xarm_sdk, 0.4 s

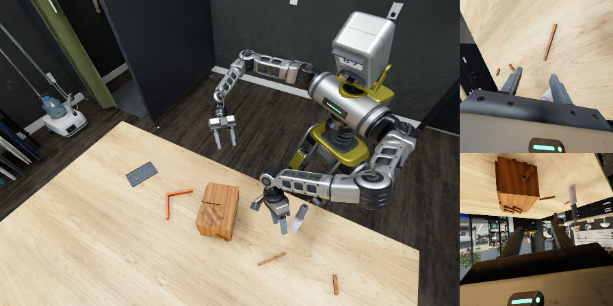R 504 -177 266, 24 80 -56, -97 22 -10, 56. L 502 205 180, 8 52 -85, -14 -84 -53, 56. Base. Camera 791 388 1000, -29 -55 -78, -86 51 -3
right.set_servo_cartesian([503.7, -176.6, 265.6, -169.8, 55.6, -94.6])
right.set_gripper_position(435)
left.set_servo_cartesian([502.1, 205.3, 179.9, -147.9, 0.3, -9.3])
left.set_gripper_position(431)
base.move(0.0, 0.0, 0.0)

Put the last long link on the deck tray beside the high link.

right.set_servo_cartesian([503.7, -176.5, 265.6, -169.8, 55.6, -94.5])
left.set_servo_cartesian([537.7, 210.0, 90.1, -148.1, 0.0, -8.6])
